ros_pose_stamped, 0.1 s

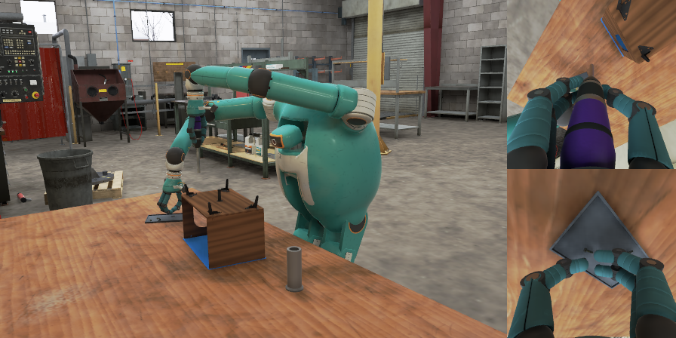R 464 -369 781, 12 -7 -99, 93 37 8, 7, tips 0 -13 129, 12 11 130, -12 11 131. L 407 -203 1091, 1 -4 -100, 77 64 -1, 21, tips 0 19 144, 12 -19 146, -12 -17 146. Base. Camera 1099 1338 1319, -51 -84 -20, -85 52 -3
right_pose: {position: {x: 0.4636, y: -0.3688, z: 0.7805}, orientation: {x: 0.563, y: 0.824, z: 0.003, w: 0.070}}
right_gripper: {position: 0.0067}
right_thumb: {thumb_x: 0.0000, thumb_y: -0.0127, thumb_z: 0.1291}
right_index: {index_x: 0.0115, index_y: 0.0113, index_z: 0.1305}
right_middle: {middle_x: -0.0115, middle_y: 0.0110, middle_z: 0.1306}
left_pose: {position: {x: 0.4073, y: -0.2030, z: 1.0914}, orientation: {x: 0.422, y: 0.906, z: -0.014, w: 0.014}}
left_gripper: {position: 0.0206}
left_thumb: {thumb_x: 0.0000, thumb_y: 0.0194, thumb_z: 0.1443}
left_index: {index_x: 0.0115, index_y: -0.0194, index_z: 0.1460}
left_middle: {middle_x: -0.0115, middle_y: -0.0172, middle_z: 0.1456}
base: {forward: 0.0000, left: 0.0000, turn_left: 0.000}

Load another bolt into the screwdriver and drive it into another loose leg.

right_pose: {position: {x: 0.4636, y: -0.3688, z: 0.7785}, orientation: {x: 0.563, y: 0.824, z: 0.003, w: 0.070}}
right_gripper: {position: 0.0071}
right_thumb: {thumb_x: 0.0000, thumb_y: -0.0129, thumb_z: 0.1292}
right_index: {index_x: 0.0115, index_y: 0.0114, index_z: 0.1307}
right_middle: {middle_x: -0.0115, middle_y: 0.0113, middle_z: 0.1308}
left_pose: {position: {x: 0.4071, y: -0.2029, z: 1.0925}, orientation: {x: 0.422, y: 0.906, z: -0.014, w: 0.014}}
left_gripper: {position: 0.0061}
left_thumb: {thumb_x: 0.0000, thumb_y: -0.0100, thumb_z: 0.1289}
left_index: {index_x: 0.0115, index_y: 0.0056, index_z: 0.1354}
left_middle: {middle_x: -0.0115, middle_y: 0.0035, middle_z: 0.1357}
base: {forward: -0.0001, left: 0.0001, turn_left: 0.000}
